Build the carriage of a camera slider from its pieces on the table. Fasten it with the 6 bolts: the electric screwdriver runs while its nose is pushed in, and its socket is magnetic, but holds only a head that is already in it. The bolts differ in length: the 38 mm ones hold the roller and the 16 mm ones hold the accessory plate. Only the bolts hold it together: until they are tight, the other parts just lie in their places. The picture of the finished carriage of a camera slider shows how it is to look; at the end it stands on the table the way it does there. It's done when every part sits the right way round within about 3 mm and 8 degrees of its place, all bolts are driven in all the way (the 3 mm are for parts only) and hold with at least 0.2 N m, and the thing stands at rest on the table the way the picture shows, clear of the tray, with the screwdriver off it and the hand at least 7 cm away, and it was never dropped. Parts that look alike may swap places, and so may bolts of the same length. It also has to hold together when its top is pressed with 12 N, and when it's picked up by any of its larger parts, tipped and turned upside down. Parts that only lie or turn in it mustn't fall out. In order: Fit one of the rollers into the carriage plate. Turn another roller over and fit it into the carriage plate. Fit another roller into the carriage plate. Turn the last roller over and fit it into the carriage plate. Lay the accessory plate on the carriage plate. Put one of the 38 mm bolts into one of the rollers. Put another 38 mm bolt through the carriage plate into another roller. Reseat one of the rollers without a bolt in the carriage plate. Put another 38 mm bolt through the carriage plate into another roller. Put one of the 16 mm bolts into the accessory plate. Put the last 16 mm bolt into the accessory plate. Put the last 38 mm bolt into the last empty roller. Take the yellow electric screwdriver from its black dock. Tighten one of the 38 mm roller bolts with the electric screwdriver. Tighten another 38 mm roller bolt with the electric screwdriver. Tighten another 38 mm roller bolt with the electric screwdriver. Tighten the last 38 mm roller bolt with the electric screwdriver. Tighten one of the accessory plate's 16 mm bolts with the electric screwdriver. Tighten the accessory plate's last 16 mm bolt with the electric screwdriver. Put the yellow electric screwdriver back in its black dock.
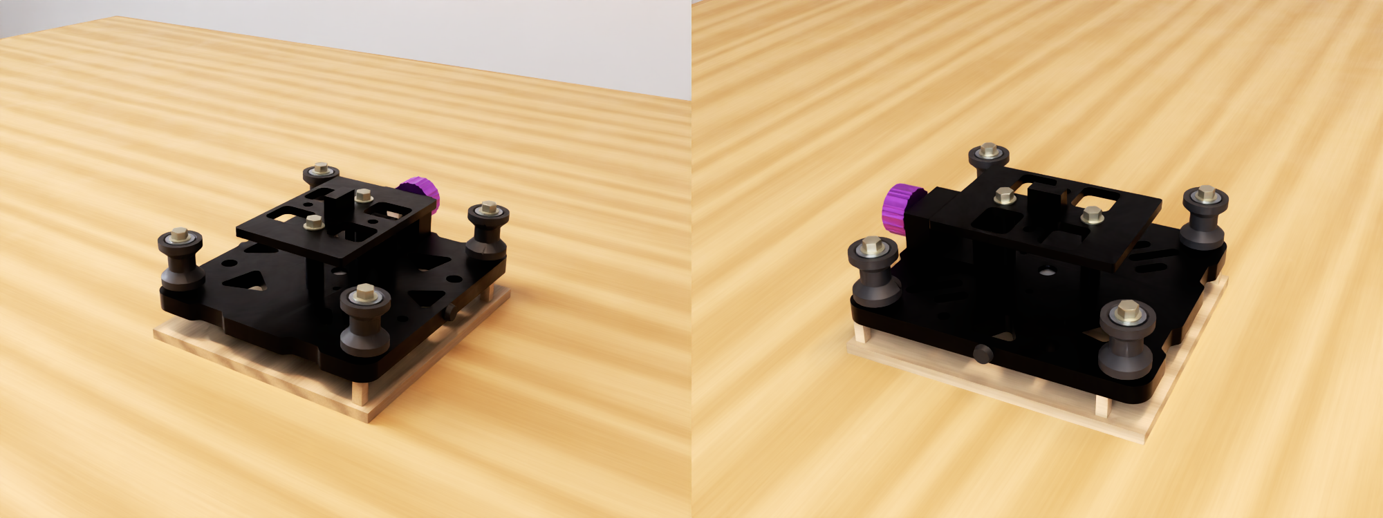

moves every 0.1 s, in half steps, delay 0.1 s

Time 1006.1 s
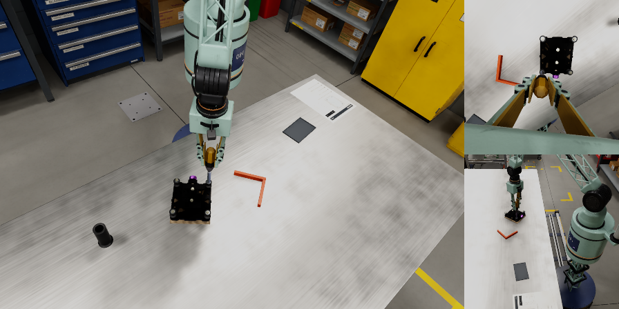C550 R500704414499600504400499509032e501508451

R500508500
R500506500
hold
hold
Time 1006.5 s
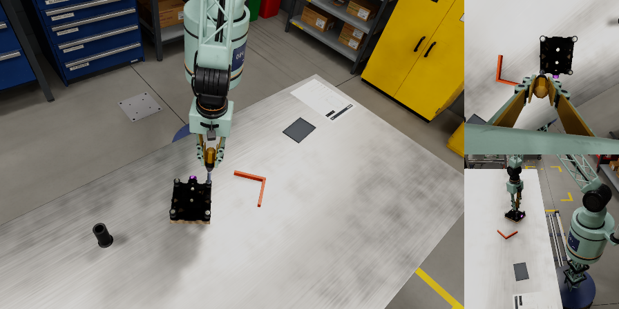C550 R500704414499600505400499509032e501509451

R501506502
hold
hold
hold
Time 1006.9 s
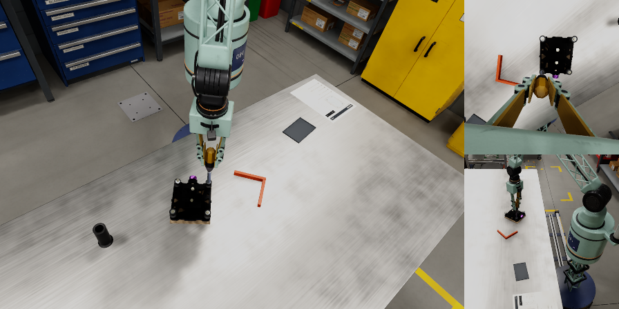C550 R500704414499600504400498509032e501509451

hold
hold
hold
hold
